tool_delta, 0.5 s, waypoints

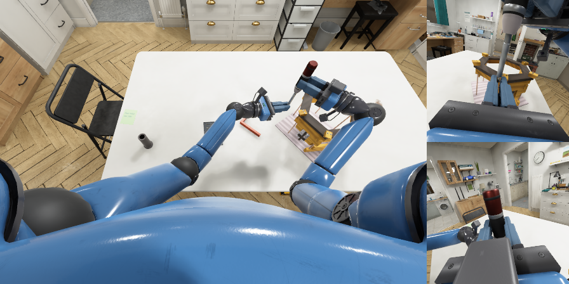R 318 450 455, -77 -1 64, 64 0 77, 29. L 306 593 456, 98 10 18, 19 0 -98, 8. Base. Head 0 64. Camera 826, 0 90 44, 100 0 0

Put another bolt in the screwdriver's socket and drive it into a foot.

R500504495500500500471 L501500489499500501501 B500500500 E501500
